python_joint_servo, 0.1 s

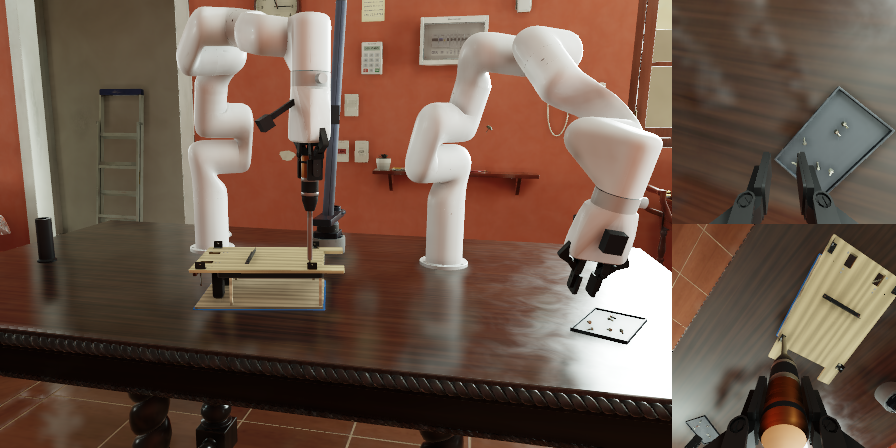R joints 37 20 11 81 -5 79 97, 468 79 287, 1 -1 -100, -75 -66 0, 34. L joints -44 21 9 112 -1 62 156, 447 597 89, -18 -19 -97, -20 97 -15, 26. Camera 1505 368 386, -96 -22 -19, -22 97 1
right.servo_j([0.639, 0.357, 0.194, 1.415, -0.085, 1.377, 1.688])
right.gripper.move(0.034)
left.servo_j([-0.772, 0.373, 0.161, 1.948, -0.010, 1.079, 2.718])
left.gripper.move(0.026)

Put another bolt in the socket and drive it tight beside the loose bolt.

right.servo_j([0.639, 0.357, 0.194, 1.412, -0.085, 1.380, 1.688])
right.gripper.move(0.024)
left.servo_j([-0.726, 0.411, 0.093, 1.922, -0.073, 0.996, 2.939])
